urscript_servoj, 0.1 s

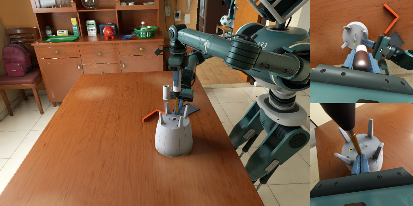R joints 62 29 -82 104 -123 35 10, 473 76 156, 32 76 -56, 92 -38 1, 2. L joints 111 26 -98 88 -71 92 40, 477 89 317, -1 0 -100, -38 -93 0, 36. Torso joints 394. Base. Camera 595 1004 716, -2 -88 -48, -100 3 -3
servoj([1.0857, 0.5084, -1.4269, 1.8109, -2.1495, 0.6083, 0.1678]) # right
rq_move(251) # right
servoj([1.9304, 0.4466, -1.7047, 1.5433, -1.2388, 1.6091, 0.6945]) # left
rq_move(172) # left
set_torso([0.394])
set_base([0.000, 0.000, 0.0000])

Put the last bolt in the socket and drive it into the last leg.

servoj([1.0849, 0.5054, -1.4314, 1.8048, -2.1487, 0.6124, 0.1662]) # right
rq_move(254) # right
servoj([1.9285, 0.4444, -1.7062, 1.5390, -1.2400, 1.6075, 0.7007]) # left
rq_move(254) # left
set_base([0.000, 0.000, 0.0001])
